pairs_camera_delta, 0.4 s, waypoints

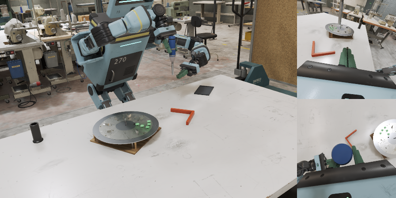R 123 -253 1362, 38 92 -1, -74 30 -60, 34. L 176 -131 1519, -70 53 -48, -67 -25 70, 2. Base. Camera 645, -6 -92 -39

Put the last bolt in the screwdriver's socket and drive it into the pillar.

R: position x=+25 y=-21 z=+49 rotation rx=+0.0 ry=+0.0 rz=-0.2 grip=-34 | L: position x=+0 y=+0 z=+0 grip=-2 | base forward=+0 left=+0 turn_left=+0.0
